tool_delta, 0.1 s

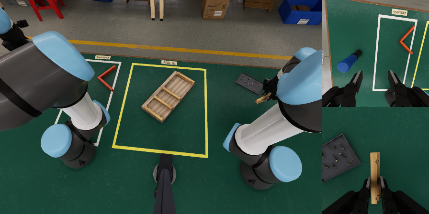R 554 766 473, 0 100 -1, 44 -1 -90, 18. L -564 571 564, 9 99 4, 100 -9 -3, 58. Camera 845, 0 88 47, 100 0 0

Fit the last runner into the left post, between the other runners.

R472478499501500482492 L503452491506497505500
